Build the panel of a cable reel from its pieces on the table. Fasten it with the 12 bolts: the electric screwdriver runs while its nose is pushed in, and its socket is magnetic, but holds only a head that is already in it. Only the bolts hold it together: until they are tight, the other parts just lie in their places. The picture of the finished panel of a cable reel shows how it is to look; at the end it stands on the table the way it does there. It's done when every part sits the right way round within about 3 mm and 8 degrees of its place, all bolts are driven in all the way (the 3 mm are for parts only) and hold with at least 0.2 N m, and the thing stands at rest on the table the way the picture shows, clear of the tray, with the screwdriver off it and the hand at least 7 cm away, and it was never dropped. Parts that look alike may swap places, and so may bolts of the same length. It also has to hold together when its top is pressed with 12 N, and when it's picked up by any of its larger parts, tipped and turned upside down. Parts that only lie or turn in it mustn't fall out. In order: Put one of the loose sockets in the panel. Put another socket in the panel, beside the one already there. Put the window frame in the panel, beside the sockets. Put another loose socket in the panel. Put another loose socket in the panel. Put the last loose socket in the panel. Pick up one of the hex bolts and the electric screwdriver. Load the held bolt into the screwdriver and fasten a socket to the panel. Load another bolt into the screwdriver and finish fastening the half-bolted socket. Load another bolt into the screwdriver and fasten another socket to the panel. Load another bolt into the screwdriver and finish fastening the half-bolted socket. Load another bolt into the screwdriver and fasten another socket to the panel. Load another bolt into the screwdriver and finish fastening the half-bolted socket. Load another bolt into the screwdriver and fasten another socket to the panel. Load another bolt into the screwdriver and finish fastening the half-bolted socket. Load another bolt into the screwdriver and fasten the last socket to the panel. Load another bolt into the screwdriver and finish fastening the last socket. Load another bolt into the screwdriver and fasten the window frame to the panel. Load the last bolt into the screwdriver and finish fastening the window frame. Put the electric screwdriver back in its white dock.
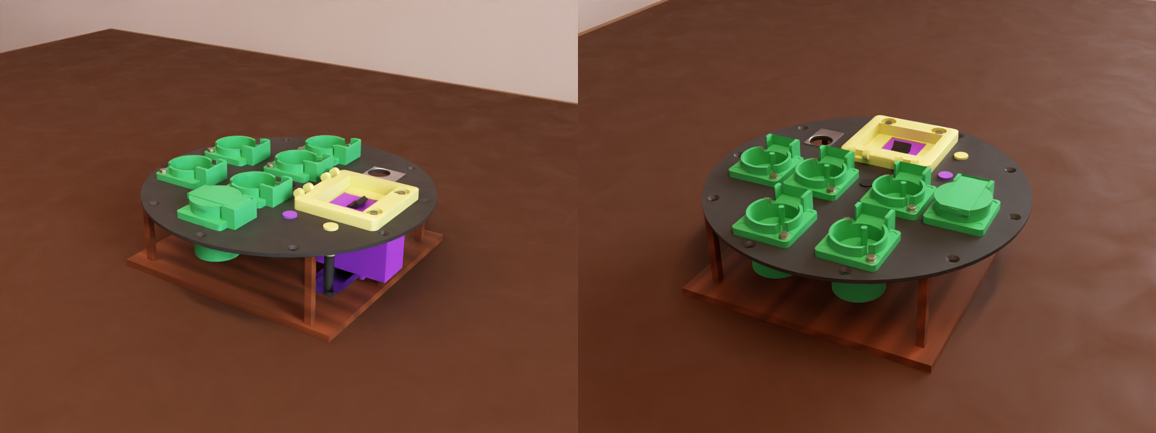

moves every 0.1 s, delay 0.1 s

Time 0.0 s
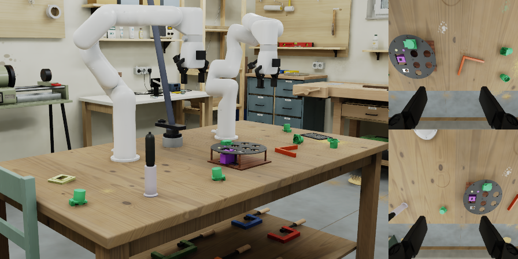C511 R498543717500600500572500570089e394495730 L581552771500600500572500570089e562491876

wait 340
R500501499500501500500
R501504497500503500500
R503509493500507500500
R505515489501511500500
R507521485501516500469
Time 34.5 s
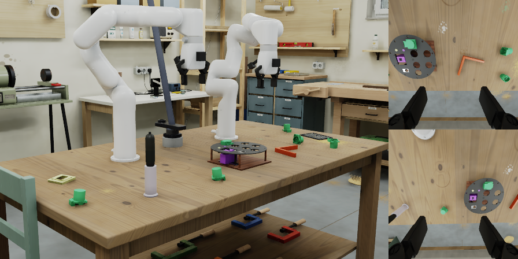C511 R499545716500600500575500566089e394494730 L581552771500600500572500570089e562491876

R508527481501520500500
R509530478502523500500
R509531475502524500500
R510532475501525500500
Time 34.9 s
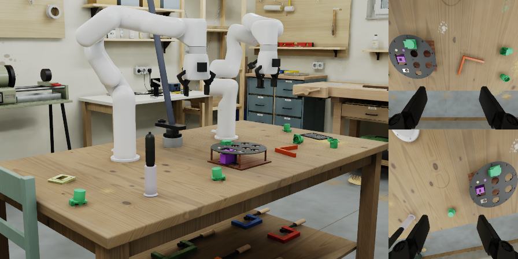C511 R502555708500600502591499542078e399492733 L581552771500600500572500570089e562491876

R511532475501525499500
R511532476501525498500
R511531475501525498500
R511531476501525499500
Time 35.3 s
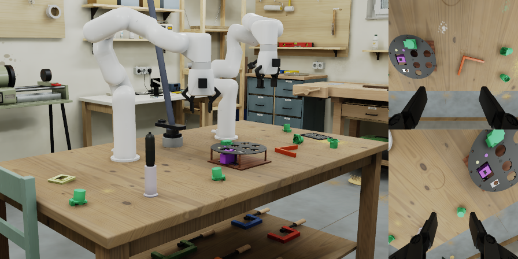C511 R507569697501600504600499506058e409489735 L581552771500600500572500570089e562491876

R510533474501526499500
R511532475501525498500
R510531475501525498500
R511531476500525498500
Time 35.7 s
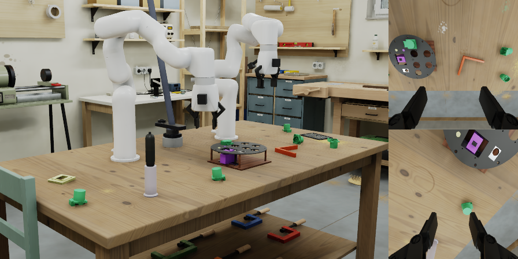C511 R511583686504600505595498469058e423487735 L581552771500600500572500570089e562491876

R511531474500525497500
R510531474500524497500
R510530474500524498500
R511529477500523498500
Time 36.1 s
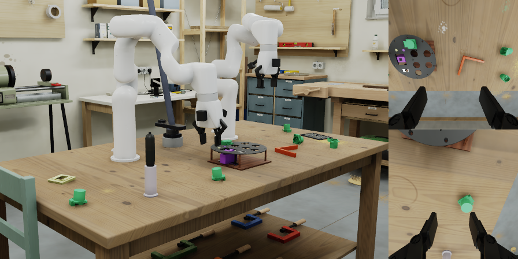C511 R516596675508600504577497436058e439489735 L581552771500600500572500570089e562491876

R509525480500520498500
R507520484500515498500
R506514491499510499500
R504508495499506499500
